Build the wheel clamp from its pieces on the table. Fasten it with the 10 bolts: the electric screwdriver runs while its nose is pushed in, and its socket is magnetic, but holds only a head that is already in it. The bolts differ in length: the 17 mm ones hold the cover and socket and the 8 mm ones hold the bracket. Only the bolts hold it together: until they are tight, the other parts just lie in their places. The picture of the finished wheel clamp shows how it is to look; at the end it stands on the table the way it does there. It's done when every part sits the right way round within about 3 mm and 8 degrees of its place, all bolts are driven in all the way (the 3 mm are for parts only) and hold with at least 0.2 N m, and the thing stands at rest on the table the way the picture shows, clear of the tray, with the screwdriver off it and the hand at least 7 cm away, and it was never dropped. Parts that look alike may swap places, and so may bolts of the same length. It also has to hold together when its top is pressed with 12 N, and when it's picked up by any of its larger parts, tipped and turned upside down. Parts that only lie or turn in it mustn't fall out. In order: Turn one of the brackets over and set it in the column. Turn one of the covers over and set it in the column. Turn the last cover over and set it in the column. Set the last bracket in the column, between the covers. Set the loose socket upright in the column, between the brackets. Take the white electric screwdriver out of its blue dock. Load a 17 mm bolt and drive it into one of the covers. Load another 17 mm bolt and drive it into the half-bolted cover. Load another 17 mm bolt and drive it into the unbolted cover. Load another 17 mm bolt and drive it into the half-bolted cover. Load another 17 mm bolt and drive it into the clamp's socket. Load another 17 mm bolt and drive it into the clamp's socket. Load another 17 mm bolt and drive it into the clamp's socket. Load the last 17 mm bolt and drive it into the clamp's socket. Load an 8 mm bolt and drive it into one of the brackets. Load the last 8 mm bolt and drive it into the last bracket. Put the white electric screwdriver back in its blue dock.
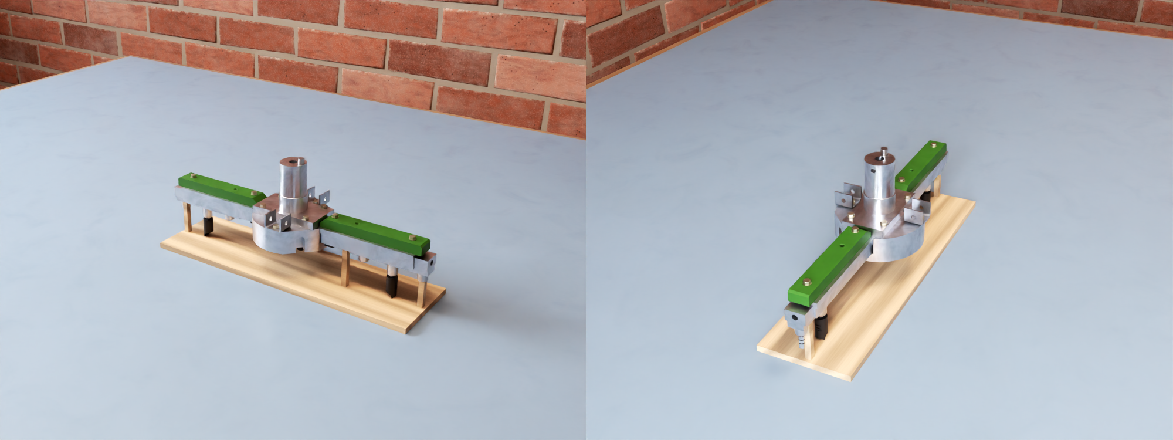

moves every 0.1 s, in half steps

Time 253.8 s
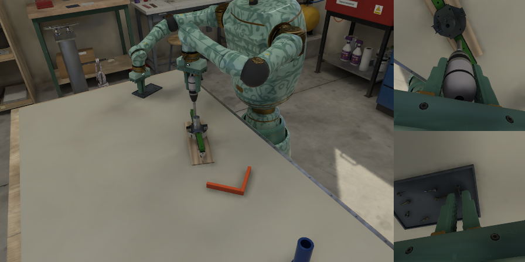C535 R415694620495600504438500421009e461617672 L490642520502600501417501556036e542604472

hold
L500498498
L502498500
L504498502
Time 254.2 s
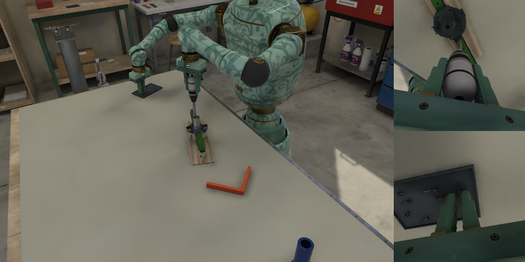C535 R415694620495600504438500421009e461617672 L490642520502600501417501555036e542604472

hold
L502498502
hold
hold
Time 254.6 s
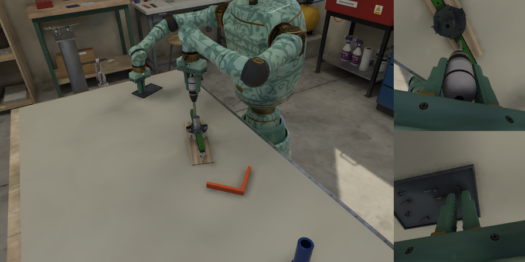C535 R415694620495600504438500421009e461617672 L490642520501600501417501556036e542604472

hold
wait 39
R500504500 L502500500
R500510500 L502504500
R500514500 L502508500
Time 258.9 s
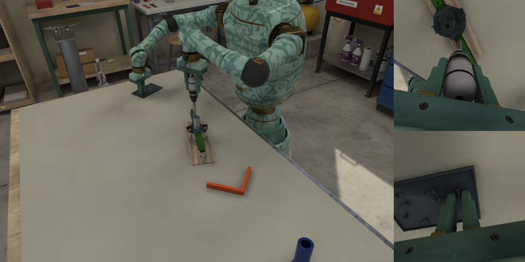C535 R415696620495600504438500421009e461617672 L490643520501600501417501556036e542604472

R500514500 L500512500
R500508500
R500504500
hold
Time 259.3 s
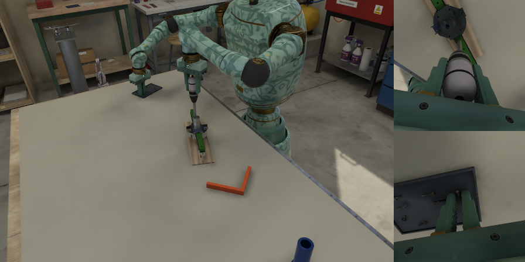C535 R415697620495600504438500421009e461618671 L490643520501600500417501555036e542604472

hold
hold
hold
hold
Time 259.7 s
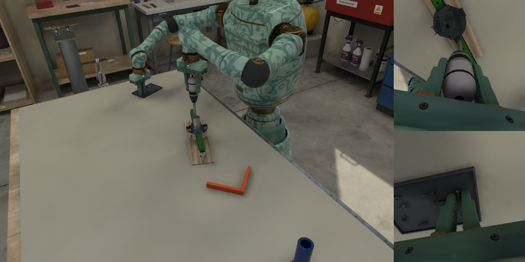C535 R415697620495600504438500421009e461618671 L490643520501600500417501555036e542605472

hold
hold
hold
hold
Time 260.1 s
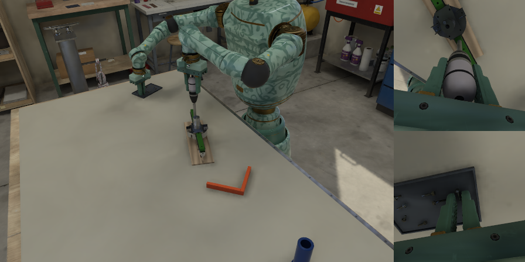C535 R415697620495600504438500421009e461618671 L490643520501600500417501555036e542605472

hold
hold
hold
hold
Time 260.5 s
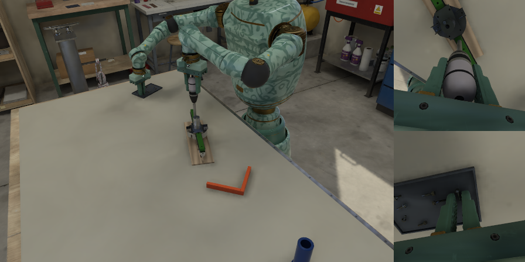C535 R415697620495600504438500421009e461618671 L490643520501600500417501555036e542605472

hold
hold
hold
hold
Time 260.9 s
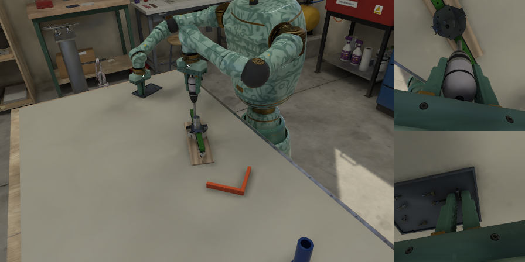C535 R415697620495600504438500421009e461618671 L490643520501600500417501555036e542605472

hold
hold
hold
hold
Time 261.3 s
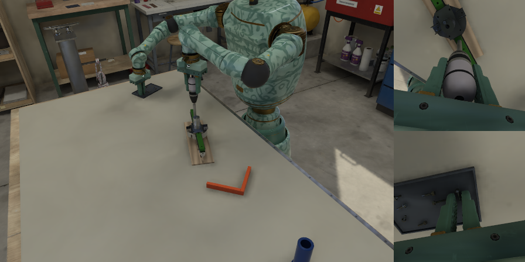C535 R415697620495600504438500421009e461618671 L490643520501600500417501555036e542605472

hold
hold
hold
hold
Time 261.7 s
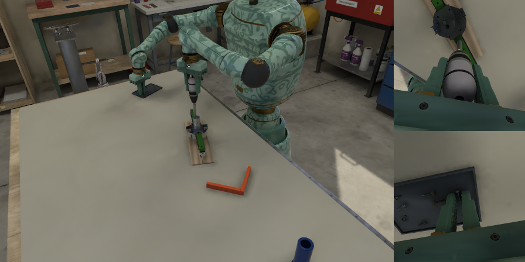C535 R415697620495600504438500421009e461618671 L490644520501600500417501555036e542605472

hold
hold
hold
hold
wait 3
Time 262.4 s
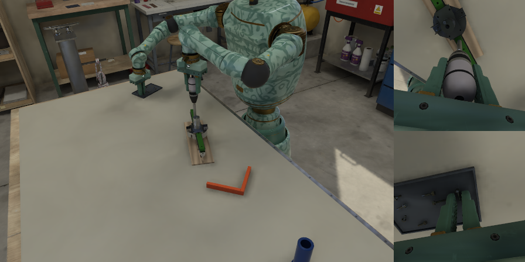C535 R415697620495600504438500421009e461618671 L490644520501600500417501556036e542605472

R500504500502500500497
hold
hold
hold
